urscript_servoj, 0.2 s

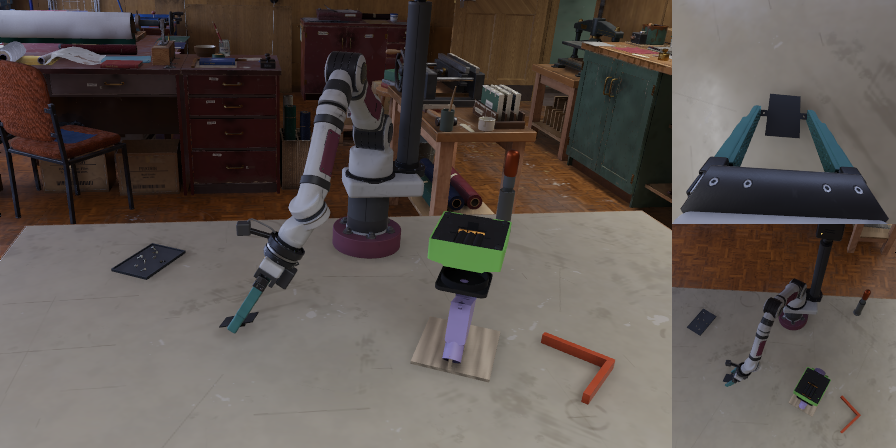R joints 25 49 94 -64 40 -63, 399 -310 52, 2 -51 -86, -95 26 -17, 67. Camera 1390 -289 674, -91 14 -40, 14 99 3
servoj([0.4394, 0.8483, 1.6463, -1.1157, 0.6986, -1.0999])
rq_move(42)

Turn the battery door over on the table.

servoj([0.5426, 0.7944, 1.6876, -0.7394, 0.4807, -1.3172])
rq_move(52)
